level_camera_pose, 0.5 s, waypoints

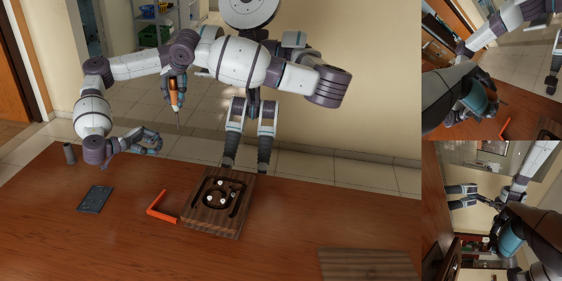R -199 752 1073, 94 32 -7, 16 -27 95, 0, tips 24 50 133, 28 66 135, 9 55 83. L -137 569 1101, 0 100 -6, 62 -4 -78, 25, tips 21 -32 153, 34 -77 154, 9 -78 154. Base. Camera 971, -1 56 83, 100 2 0
R450688518594532493516473595000t500500500i500500500m500500500 L466642525500600494562496422025t500500500i500500500m500500500 B500500500

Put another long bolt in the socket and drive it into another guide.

R465682524600504507493491599000t501502499i500498499 L466642525500600494562496422010t502473492i498512496m499516493
